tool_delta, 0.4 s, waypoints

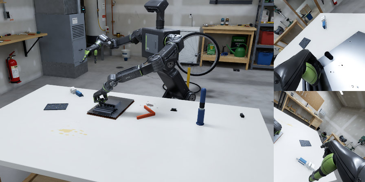R -367 458 1838, -22 94 -26, -62 -34 -70, 72, tips 15 -12 123, 15 106 123, 6 43 75, -10 40 66, -21 39 59. L -244 685 1507, 0 100 1, 93 1 -37, 0, tips 21 -44 81, 17 -47 124, 7 -43 74, -10 -41 66, -22 -39 59. Base. Camera 1476, 0 36 93, 100 0 0

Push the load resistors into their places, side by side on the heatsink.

R500500500500500499501t500500500i500501499m500500500r500500500l500500499 L500500498500500499500t500500500i500499501m500499500r500500500 B500500500
